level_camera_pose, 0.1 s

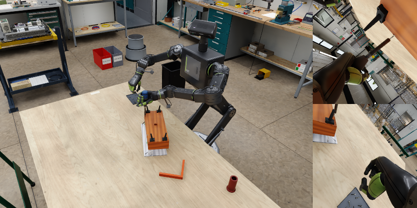R -138 974 1584, 0 100 1, -61 1 -79, 1, tips 18 35 106, 19 59 108, 7 43 74, -10 40 66, -21 39 60. L -96 861 1254, -66 11 -74, 72 -17 -67, 0, tips 16 -43 124, 17 -53 123, 6 -42 79, -10 -38 76, -23 -37 74. Base. Camera 1103, 1 56 83, 100 -2 0
R466743646500600501439501421001t500500500i500500500m500500500r500500500l500500500 L476715564434511426572483433000t500500500i500500500m500500500r500500500l500500500 B500500500

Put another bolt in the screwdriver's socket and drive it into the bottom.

R466743646500600501439501421002r500501499 Lt501487495i502512495m500499495r500498490l502498486
